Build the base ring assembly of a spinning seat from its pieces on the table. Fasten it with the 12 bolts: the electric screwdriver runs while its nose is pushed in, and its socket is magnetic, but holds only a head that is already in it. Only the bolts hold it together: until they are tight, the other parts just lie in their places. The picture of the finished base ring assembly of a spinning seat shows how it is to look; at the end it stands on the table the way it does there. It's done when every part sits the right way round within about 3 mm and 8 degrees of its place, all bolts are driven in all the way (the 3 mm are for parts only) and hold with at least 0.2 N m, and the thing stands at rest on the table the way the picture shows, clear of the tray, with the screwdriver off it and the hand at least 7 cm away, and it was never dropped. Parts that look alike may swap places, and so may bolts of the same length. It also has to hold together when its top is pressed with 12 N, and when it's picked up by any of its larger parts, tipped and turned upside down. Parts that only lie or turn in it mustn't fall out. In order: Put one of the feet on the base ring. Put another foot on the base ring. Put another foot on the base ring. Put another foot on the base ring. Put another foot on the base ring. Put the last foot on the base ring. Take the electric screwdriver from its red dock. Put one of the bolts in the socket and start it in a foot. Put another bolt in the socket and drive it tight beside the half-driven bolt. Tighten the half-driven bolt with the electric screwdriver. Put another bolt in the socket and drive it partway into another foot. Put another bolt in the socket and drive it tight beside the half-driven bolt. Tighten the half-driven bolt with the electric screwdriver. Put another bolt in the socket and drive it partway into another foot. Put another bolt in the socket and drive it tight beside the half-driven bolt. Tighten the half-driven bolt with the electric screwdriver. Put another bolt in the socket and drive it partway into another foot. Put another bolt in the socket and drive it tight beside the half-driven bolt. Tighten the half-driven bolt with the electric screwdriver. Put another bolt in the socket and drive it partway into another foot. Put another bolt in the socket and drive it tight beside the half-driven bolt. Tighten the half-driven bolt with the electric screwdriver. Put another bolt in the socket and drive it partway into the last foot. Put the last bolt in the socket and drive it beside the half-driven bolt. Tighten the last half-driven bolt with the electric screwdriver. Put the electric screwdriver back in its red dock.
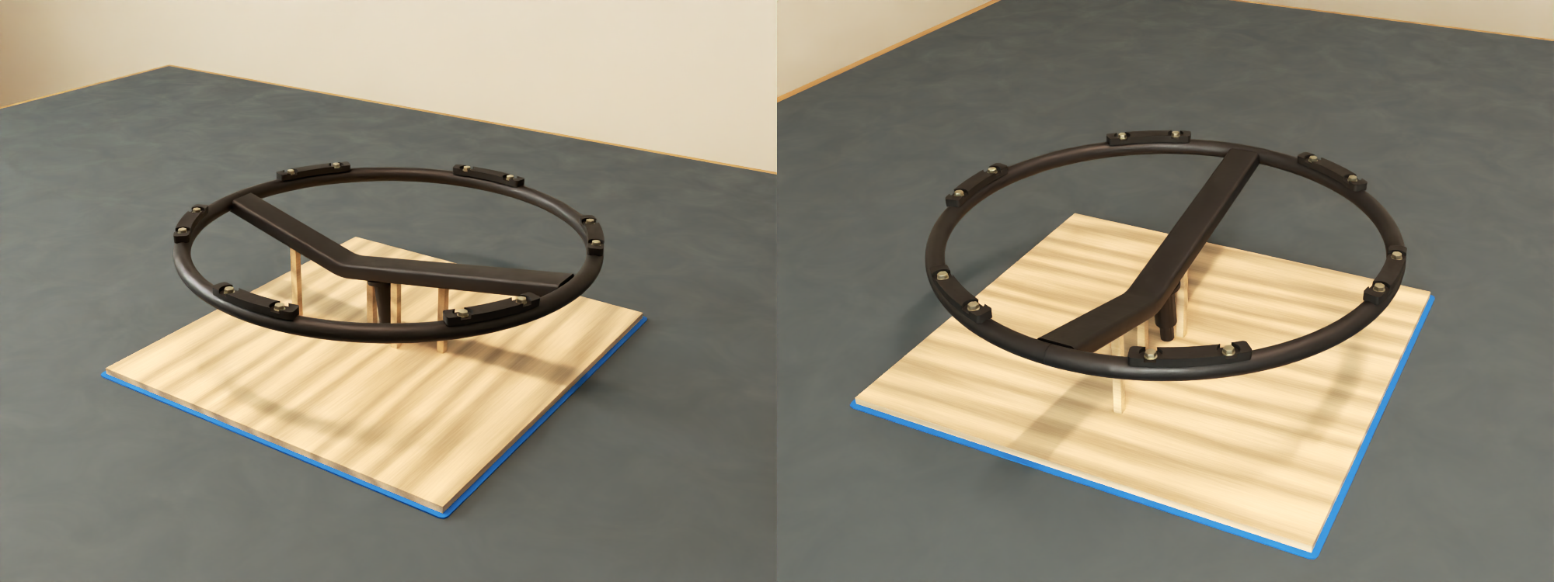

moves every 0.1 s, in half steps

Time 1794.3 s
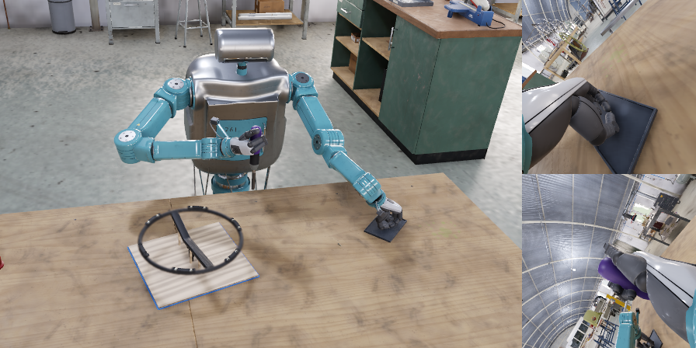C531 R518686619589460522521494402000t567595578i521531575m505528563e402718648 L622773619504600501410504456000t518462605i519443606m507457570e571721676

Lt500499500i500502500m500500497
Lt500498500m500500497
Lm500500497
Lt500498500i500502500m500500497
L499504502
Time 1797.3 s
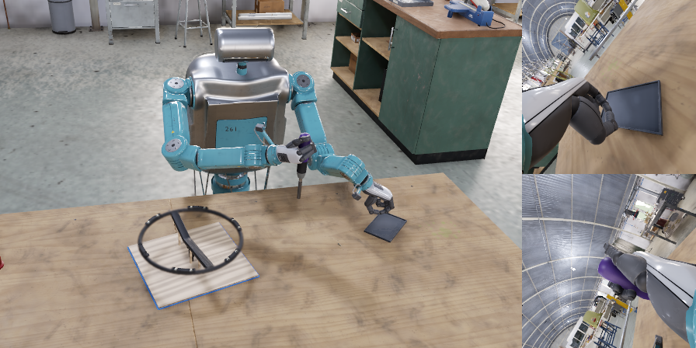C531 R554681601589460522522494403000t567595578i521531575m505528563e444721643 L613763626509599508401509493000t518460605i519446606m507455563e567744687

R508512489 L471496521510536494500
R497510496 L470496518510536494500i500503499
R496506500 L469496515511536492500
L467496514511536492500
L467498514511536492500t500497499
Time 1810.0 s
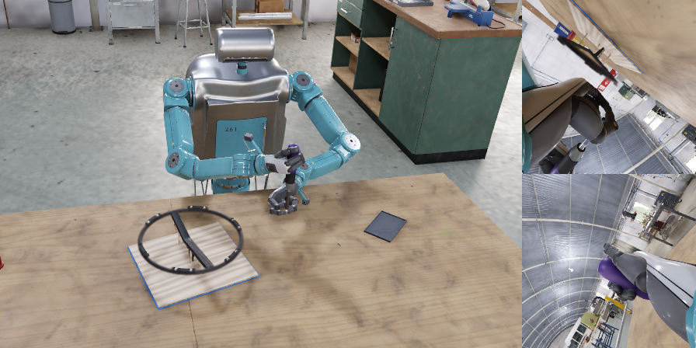C531 R545686594589461521521495402000t567595578i521531575m505528563e445735649 L532739589523493403596488524000t518460606i519447607m507455563e591737695

Re497498496
Re497496496
Re499496497
Re498496499
Re498498499
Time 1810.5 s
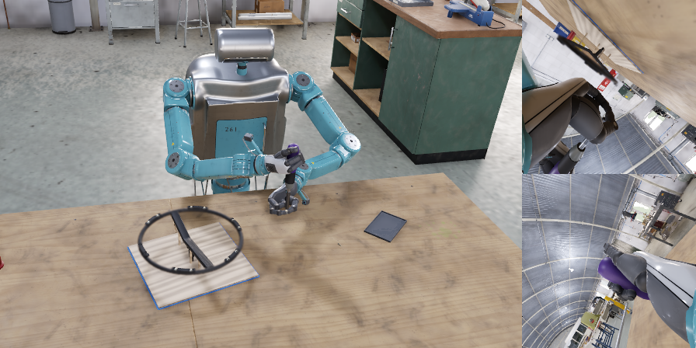C531 R545686594589461521521495402000t567595578i521531575m505528563e445735649 L532739589524493403596488524000t518460606i519447607m507455563e591737695

Re499498497
R501500498e500498500
R501502498e502500501
R501506498e504506505
R501510498e506510506
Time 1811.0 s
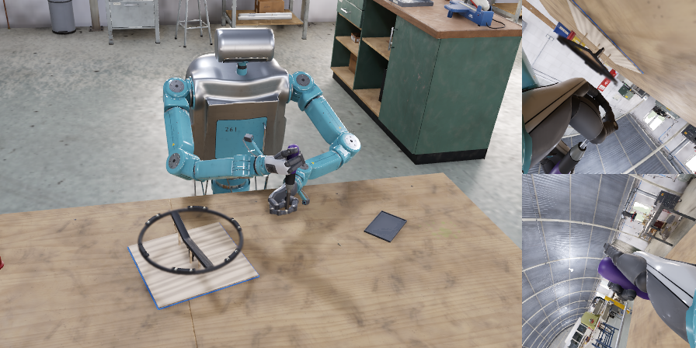C531 R545687594589461521521495402000t567595578i521531575m505528563e446736650 L532739589524493403596488524000t518460606i519447607m507455563e591737695

R500512500e507512508
R502514501e508512511
R502516501e509512512
R502518501e509512512
R500510500e505508507
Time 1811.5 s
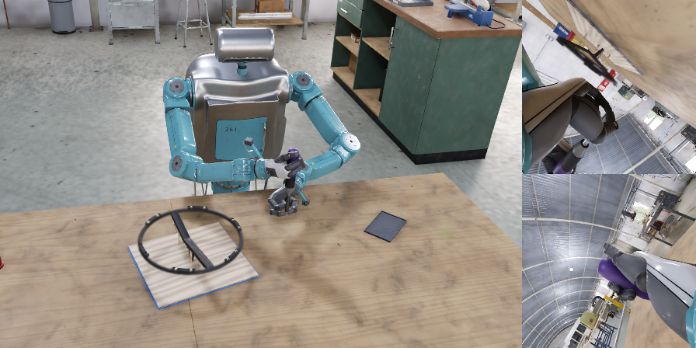C531 R545690594590461521521495402000t567595578i521531575m505528563e448738652 L532740589524493403596488524000t518460606i519447607m507455563e591737695

R500500500e498500499
R497492501
R496488500
R496486500e494494494
R497486501e496492495
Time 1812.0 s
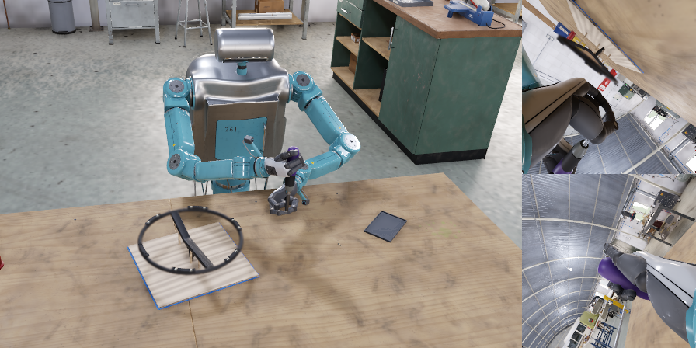C531 R545688594590461521521495402000t567595578i521531575m505528563e446736650 L532738589523492403596488524000t518460606i519447607m507455563e591737695

R499484502e495488493
R499482502e493486492
R500488500e495488493
Re496494495
Re497496496
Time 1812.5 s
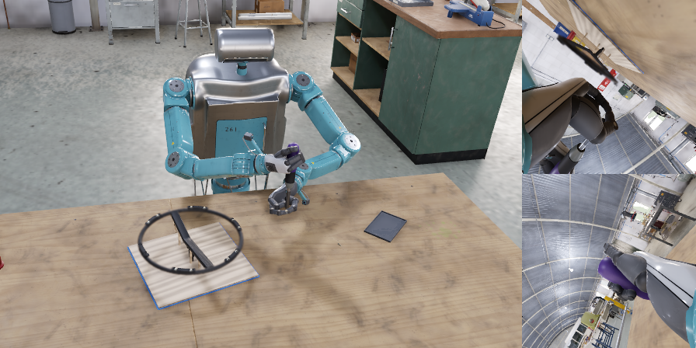C531 R544685594589461521521495402000t567595578i521531575m505528563e445734649 L532739589524493403596488524000t518460605i519447607m507455563e591737695

Re498498499
Re498496499
Re498498499
Re498498499
Re498498499
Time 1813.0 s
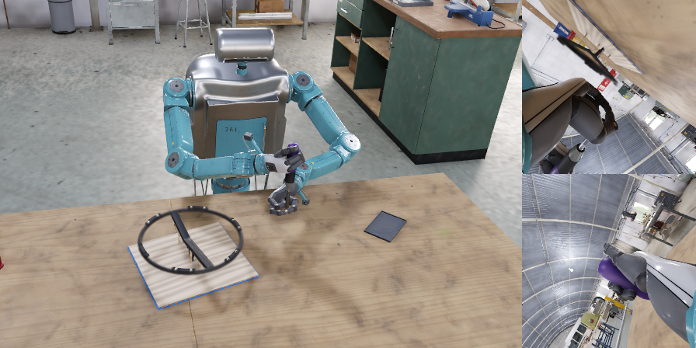C531 R544685594589461521521495402000t567595578i521531575m505528563e445734649 L532739589524493403596488524000t518460605i519447607m507455563e591737695

Re498496499
Re498496499
R502502501e498498499 L498502499500488500500
R502504501e500502500 L498500499500472500500
R502504501e500504500 L496500500500466500500
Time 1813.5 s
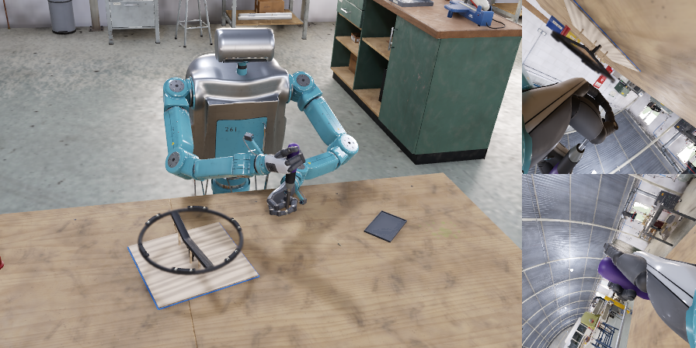C531 R545686594589461521521495402000t567595578i521531575m505528563e445734649 L532739588533493406594488533000t518460605i519447607m507455563e588739694

R500504500e501504503 L497498501500466500500
Re501500503 L499498502500476500500
Re499498502
Re498498499
Re496498498
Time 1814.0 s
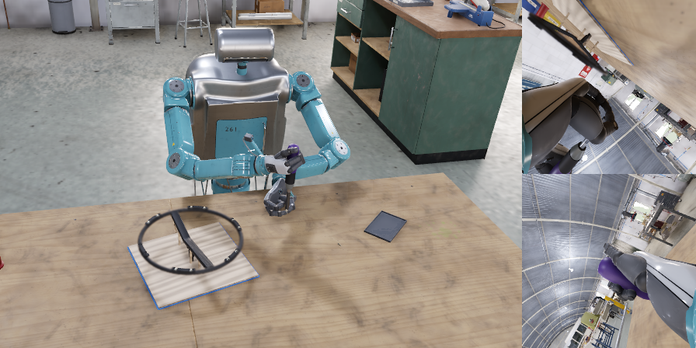C531 R545687594589461521521495402000t567595578i521531575m505528563e446735650 L533739589548493413587488549000t518460605i519447607m507455563e582742692

Re496498498
Re496498498
Re496498498
Re498496499
Re498496499
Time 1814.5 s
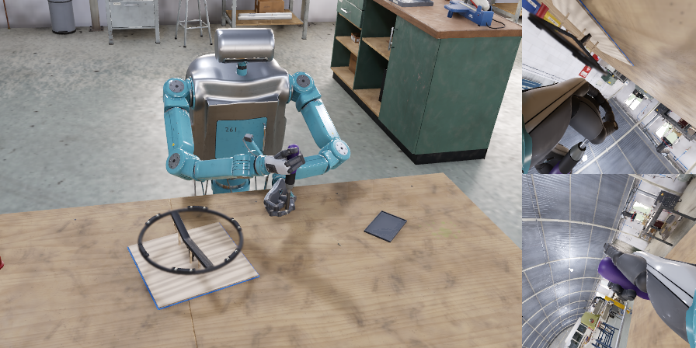C531 R545687594589461521521495402000t567595578i521531575m505528563e446735649 L533739589548493413587488548000t518460605i519447607m507455563e582742692

Re498498499
R500500500e498498499
Re498498499
Re498498499
R502502501e498498499
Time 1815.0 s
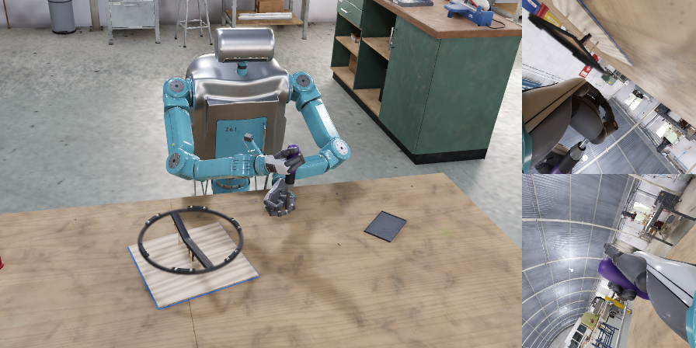C531 R545687594589461521521495402000t567595578i521531575m505528563e446735650 L533739589548493412587488548000t518460605i519447607m507455563e582742692

R502506501e502502501
R502510501e504508505
R503512499e509512509
R504514500e510512510 Lt501498500
R504516500e510512510
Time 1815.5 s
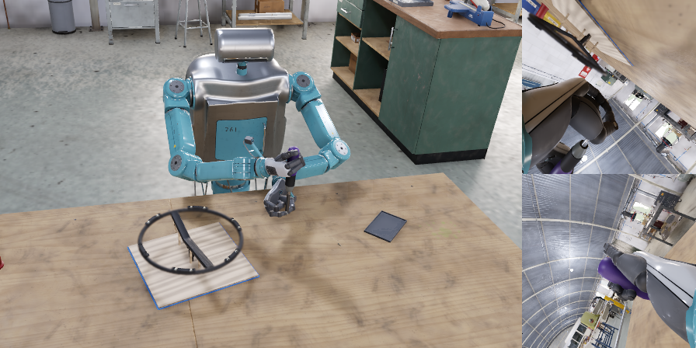C531 R545689594589461521521495402000t567595578i521531575m505528563e447737651 L533739589548493413587488548000t518460606i519447607m507455563e582743692

R502516501 Lt500498500
R500508500
R500498500
R497490501e496494495
R496488500e492492493
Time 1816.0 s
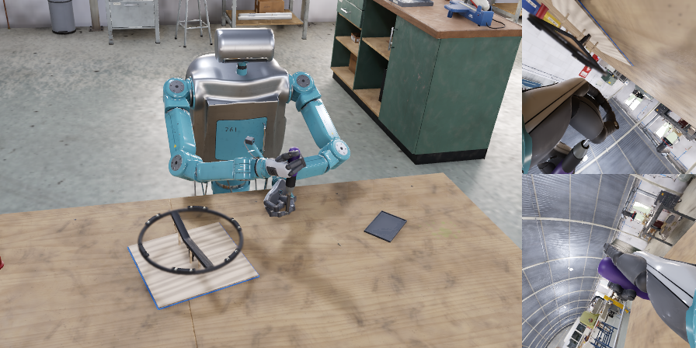C531 R545689594590462521521495402000t567595578i521531575m505528563e447737651 L533739589548493413587488548000t519460606i519447607m507455563e582743692

R496488500e492490493 Lt499497499
R499486502e491488491
R499484502e491486491
R498484499e490484490 L500504500t500496498i500502500
R498488499e491486491
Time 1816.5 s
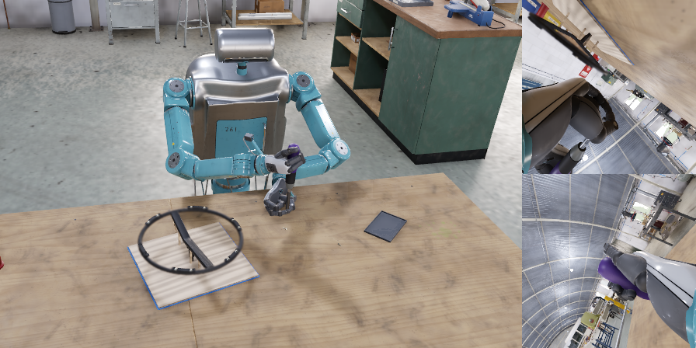C531 R545686594589461521521495402000t567595578i521531575m505528563e445734649 L533738589548493413587488548000t518459606i519448606m507455563e582742692

Re494492494
R500500500 L500498500
R502502501 L500498500
hold
hold
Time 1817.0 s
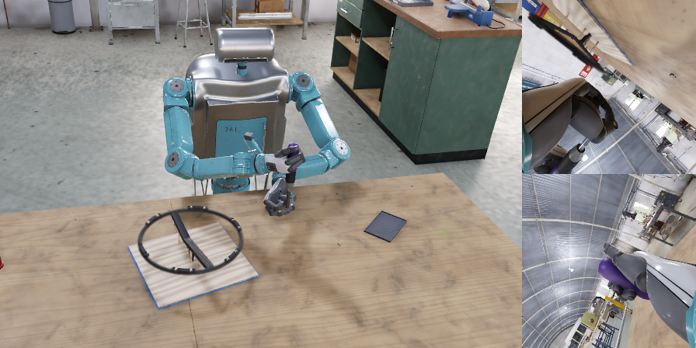C531 R545686594589461521521495402000t567595578i521531575m505528563e445734649 L533739589548493412587488548000t518458606i519448607m507455563e582742692

hold
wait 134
R500496500e504502505 L500496500
R499482502e520500518 L499482502498500499500e486504513
R500462504e534486530 L501464503e474496522
R499448506497500501500e543466539 L500450504e470480527
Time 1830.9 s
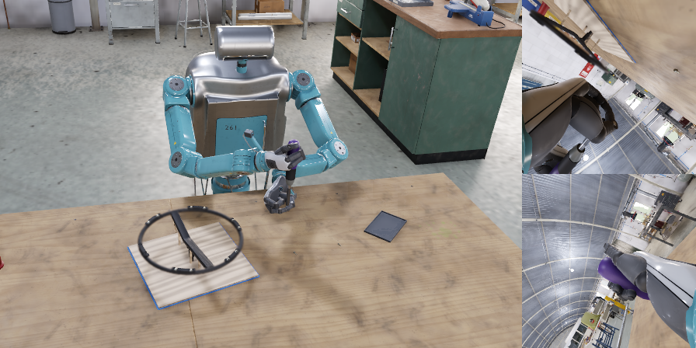C531 R545682594589461521521495402000t567595578i521531575m505528563e449733652 L533735589548492413587488548000t518458606i519448607m507455563e579742694

R500446504e543454542 L499446502e469466524
R501452498e539448537 L500452500e470462522
R502462496502500501500e535450532 L500462500e472466521
R502478496e529464527 L500478500e477478517
R502496496 L501496498502500501500
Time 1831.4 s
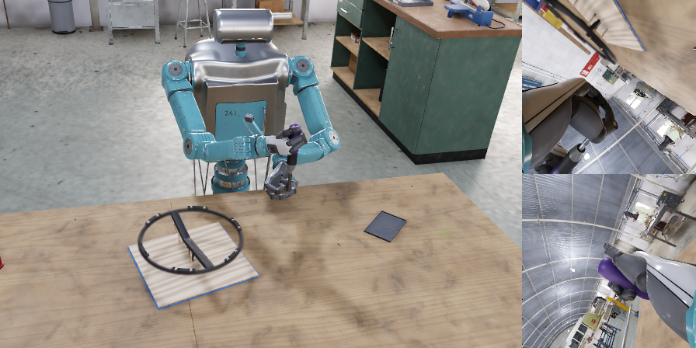C531 R545670595589460522521494402000t567595578i521531575m505528563e459722661 L533723589548492413587488549000t518458606i519448607m507455563e572734700

R503504495501502503500e511500506
Le495506502
R501494503500500500500 L499496502
hold
R500498500
